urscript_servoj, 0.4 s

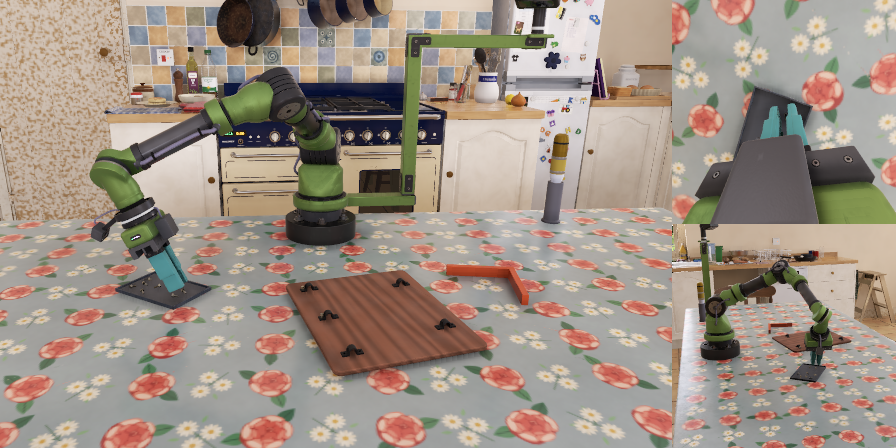R joints 14 61 -57 84 26 107 160, 341 -281 35, 4 41 -91, 99 -11 0, 12. Camera 1259 -83 433, -95 9 -31, 9 100 1
servoj([0.2441, 1.0655, -0.9901, 1.4705, 0.4580, 1.8640, 2.7856])
rq_move(222)

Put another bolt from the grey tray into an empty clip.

servoj([0.2895, 1.0743, -0.9549, 1.4322, 0.4270, 1.9138, 2.7652])
